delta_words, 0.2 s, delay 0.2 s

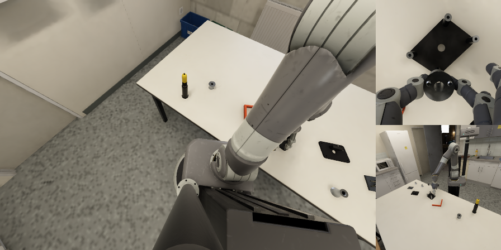R 498 672 232, 17 98 -3, 2 -3 -100, 25, tips 0 -26 175, 30 95 176, 0 23 178, -30 95 176. Base. Head 7 68. Camera 764, 0 93 37, 100 0 0

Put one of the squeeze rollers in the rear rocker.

R down 11 tipright 1 close 15t500518493i500500500m500470487r500500500
